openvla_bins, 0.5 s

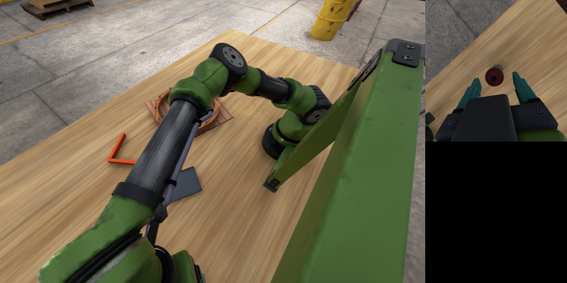R -54 268 250, 14 79 60, -92 32 -21, 71. Camera 534, 0 -55 -83

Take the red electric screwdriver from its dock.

133 152 140 129 128 128 163
